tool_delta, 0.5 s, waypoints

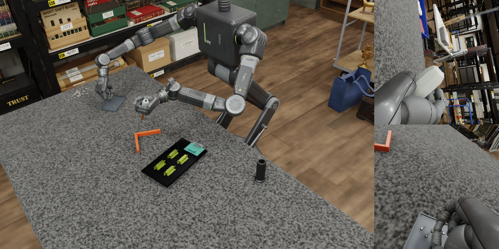R -487 1109 1685, 29 96 -4, -34 7 -94, 0, tips 18 39 105, 20 52 107, 7 45 62, -10 43 56, -22 42 51. L -302 900 1336, -96 -27 -9, 2 -39 92, 0, tips 34 -65 102, 20 -41 64, 5 -39 65, -10 -35 61, -22 -33 58. Base. Camera 1155, -3 61 79, 100 5 0

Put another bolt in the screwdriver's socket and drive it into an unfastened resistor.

R546519508511531531501t501511493i502489492m500499501r500500500l500500500 L500500500500500500500t500500500i500494493m500492495r499492494l501493491 B500500500
